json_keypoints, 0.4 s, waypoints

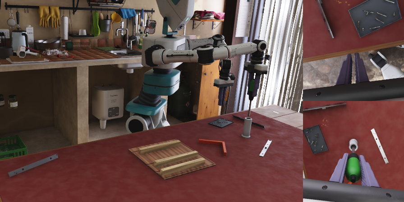R 593 -152 251, 0 -1 -100, 67 -74 1, 30. L 411 132 87, -1 1 -100, -65 -76 0, 9. Base. Camera 589 -1949 702, -29 91 -29, 95 31 5
{"right": {"points": [592.3, -150.6, 371.2, 575.7, -133.0, 251.0, 609.5, -170.1, 251.4]}, "left": {"points": [411.8, 131.0, 206.9, 401.7, 121.1, 86.9, 420.4, 143.1, 87.0]}, "base": [0.0, 0.0, 0.000]}

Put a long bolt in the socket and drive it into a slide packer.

{"right": {"points": [591.6, -150.2, 388.0, 585.4, -144.0, 267.9, 598.9, -158.8, 268.1]}, "left": {"points": [413.5, 92.0, 200.0, 406.6, 79.3, 80.0, 418.2, 106.4, 80.1]}, "base": [-0.1, 0.0, 0.000]}
